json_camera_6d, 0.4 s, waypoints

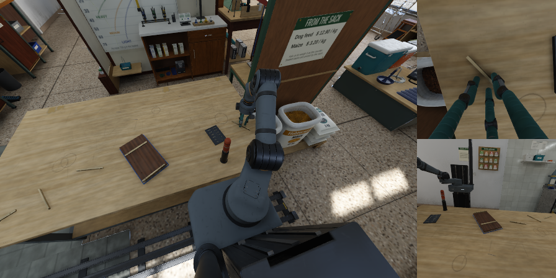R 246 -115 1024, 0 56 83, -57 68 -46, 34. Base. Camera 802, 0 -56 -83
{"arm": {"position": [0.246, -0.115, 1.024], "rotation": [0.820, 0.474, -0.321, -0.573, 0.679, -0.460], "gripper": 0.034}, "base": [0.000, 0.000, 0.000]}

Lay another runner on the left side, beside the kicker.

{"arm": {"position": [0.247, -0.111, 1.030], "rotation": [0.820, 0.474, -0.320, -0.572, 0.680, -0.458], "gripper": 0.034}, "base": [0.000, 0.000, 0.000]}
